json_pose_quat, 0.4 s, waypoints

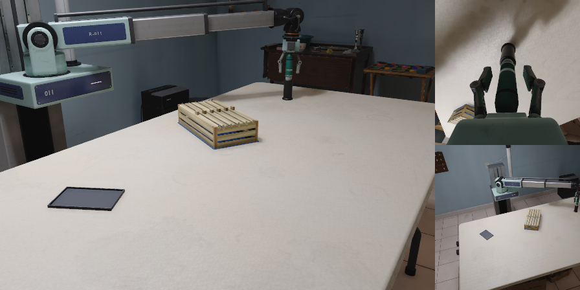R 643 791 130, -1 -3 -100, 91 42 -2, 62. Base. Camera 1405 -873 449, -53 77 -35, 82 57 -1
{"arm": {"position": [0.643, 0.791, 0.130], "rotation": [0.005, 0.537, 0.844, -0.017], "gripper": 0.062}, "base": [0.000, 0.000, 0.000]}

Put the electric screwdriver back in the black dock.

{"arm": {"position": [0.643, 0.791, 0.183], "rotation": [0.004, 0.536, 0.844, -0.017]}}
